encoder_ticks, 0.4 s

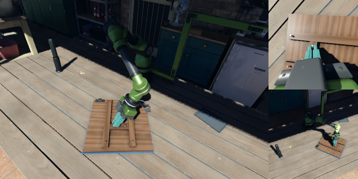R joints 13 54 59 103 -108 81 97, 459 152 45, 39 -27 -88, -59 -81 -1, 6. Camera 792 431 593, -67 -40 -62, -57 82 8
2193,2657,2723,3221,815,2968,3148,6

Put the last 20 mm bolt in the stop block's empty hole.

2196,2646,2729,3219,826,2972,3136,21
